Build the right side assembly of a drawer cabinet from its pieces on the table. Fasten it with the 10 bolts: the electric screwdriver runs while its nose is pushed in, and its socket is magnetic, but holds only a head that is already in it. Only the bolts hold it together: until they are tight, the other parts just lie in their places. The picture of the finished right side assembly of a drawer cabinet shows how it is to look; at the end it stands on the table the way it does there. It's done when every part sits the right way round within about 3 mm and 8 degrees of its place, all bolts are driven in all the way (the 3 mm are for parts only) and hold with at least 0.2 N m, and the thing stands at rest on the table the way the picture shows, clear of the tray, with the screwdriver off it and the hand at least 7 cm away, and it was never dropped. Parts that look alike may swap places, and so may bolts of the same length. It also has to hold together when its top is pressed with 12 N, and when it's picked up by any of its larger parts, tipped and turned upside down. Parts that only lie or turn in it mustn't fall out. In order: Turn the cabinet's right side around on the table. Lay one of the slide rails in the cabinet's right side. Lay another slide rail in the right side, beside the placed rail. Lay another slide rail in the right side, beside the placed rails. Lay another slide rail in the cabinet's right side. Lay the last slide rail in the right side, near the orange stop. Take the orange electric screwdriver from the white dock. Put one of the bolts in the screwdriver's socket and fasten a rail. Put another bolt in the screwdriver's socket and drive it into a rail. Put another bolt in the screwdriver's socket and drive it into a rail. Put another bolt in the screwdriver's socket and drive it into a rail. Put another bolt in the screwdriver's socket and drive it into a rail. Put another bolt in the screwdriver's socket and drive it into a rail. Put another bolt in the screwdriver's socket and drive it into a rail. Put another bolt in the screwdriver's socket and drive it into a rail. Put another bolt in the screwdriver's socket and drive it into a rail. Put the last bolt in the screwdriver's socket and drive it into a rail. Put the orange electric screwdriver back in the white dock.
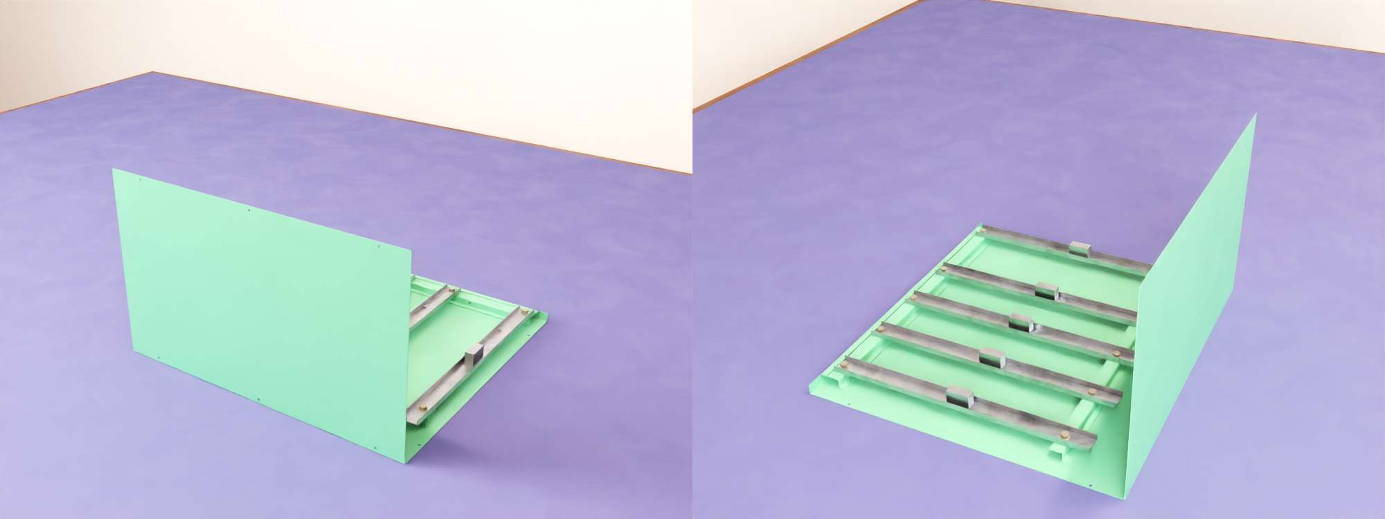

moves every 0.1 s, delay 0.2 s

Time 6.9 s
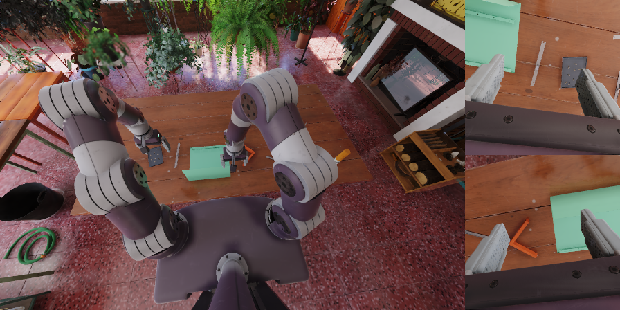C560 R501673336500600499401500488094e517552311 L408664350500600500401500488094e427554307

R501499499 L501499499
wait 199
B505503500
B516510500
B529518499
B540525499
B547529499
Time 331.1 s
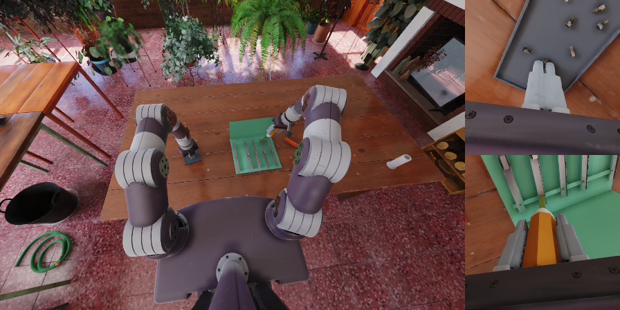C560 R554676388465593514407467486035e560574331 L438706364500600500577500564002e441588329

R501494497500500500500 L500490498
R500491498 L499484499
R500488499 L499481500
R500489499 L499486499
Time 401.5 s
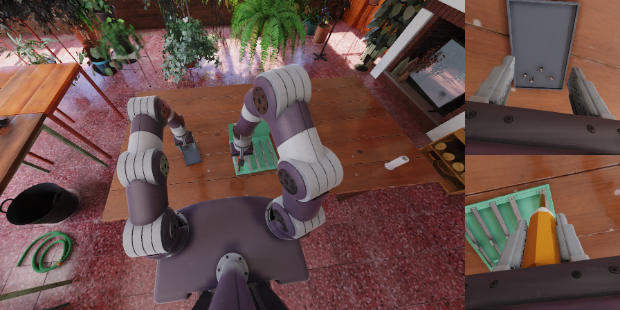C560 R508671341499600500401499488035e522551312 L434695372500600500403500478070e439582330

hold
hold
hold
hold
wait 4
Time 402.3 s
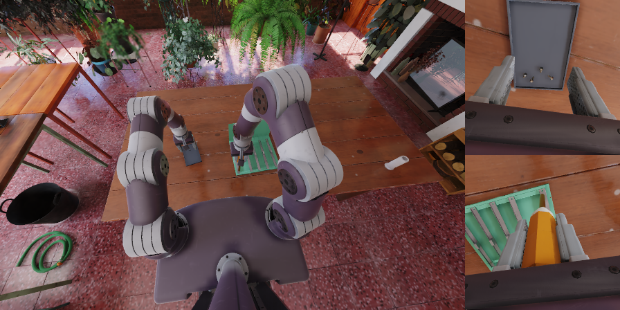C560 R508671341499600500401499488035e522551312 L434695372500600500403500478070e439582330

hold
hold
hold
hold
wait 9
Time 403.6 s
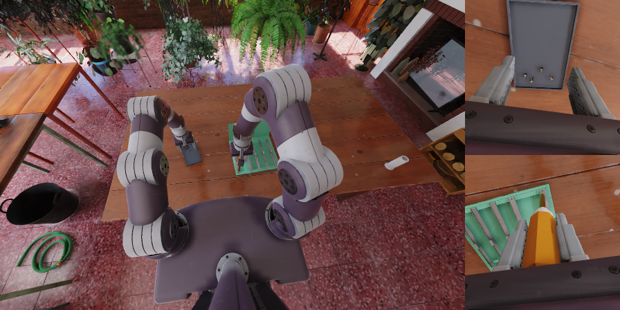C560 R508671341499600500401499488035e522551312 L434695372500600500403500478070e439582330

L500499499500500501460
R500500497 L499504501500499501460
R501503495 L499511505500498500460
R501505495 L498517508500497500471
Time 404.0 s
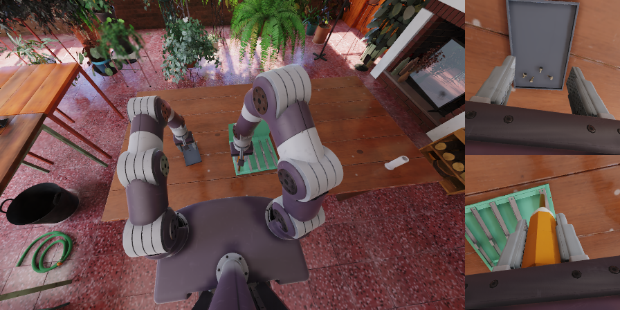C560 R508671341499600500401499488035e522551312 L434696372500600500403500477037e439583331

R500505497 L497519508500497500500
R500504498 L497518506500497500500
R500503498 L498514503
R501502499 L499511501
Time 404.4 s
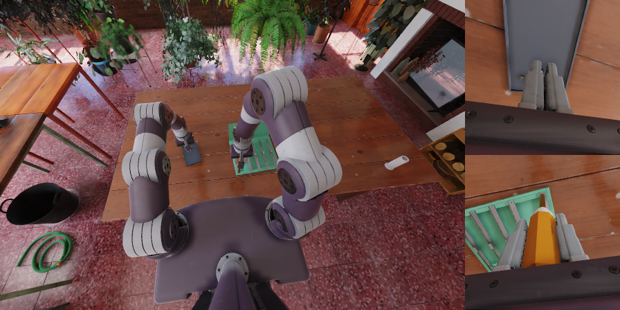C560 R508674339499600500401499488035e521552313 L433704375500600499404500473007e439592333

R501501499 L500508500
L501507499
R500500500 L500505499
L500503499
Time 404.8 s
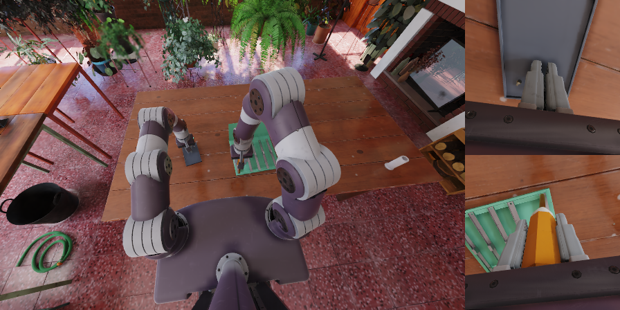C560 R508675339499600500401499488035e521553314 L432708376500600500404500473007e438596334

hold
R501499499
hold
hold
R500498499500500499500
